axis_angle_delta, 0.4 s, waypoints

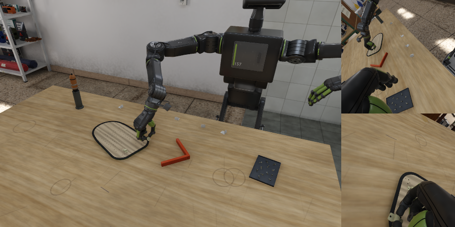R 591 -346 48, -8 13 -99, 84 -53 -13, 2, tips 17 34 106, 18 57 108, 7 45 65, -10 41 58, -21 40 53. L 402 333 282, 0 0 -100, -1 100 0, 96, tips 15 12 123, 21 -106 124, 4 -106 125, -13 -107 122, -28 -104 102. Base. Camera 1340 74 728, -78 -32 -54, -38 93 0

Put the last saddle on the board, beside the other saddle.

right position: 1.3 -5.2 -2.1; rotation: -0.58 -0.39 0.72 11.9; gripper: 0.1; thumb: 0.0 0.2 -0.1; index: 0.1 -0.5 -0.2; middle: 0.0 0.0 0.0; ring: 0.0 0.0 0.0; little: 0.0 0.0 0.0
left position: 0.0 0.0 0.0; thumb: 0.0 0.0 0.0; index: 0.0 0.0 0.0; middle: 0.0 0.0 0.0
base: 0.0 0.0 0.0
